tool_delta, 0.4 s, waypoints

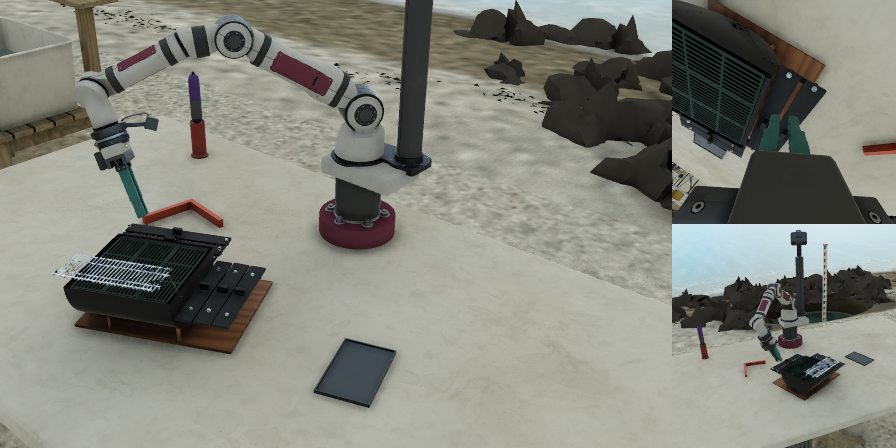R -371 702 1308, 33 91 -24, -8 28 96, 10. Camera 839, 1 49 87, 100 -1 0

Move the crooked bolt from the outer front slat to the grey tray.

R541518484465528474500
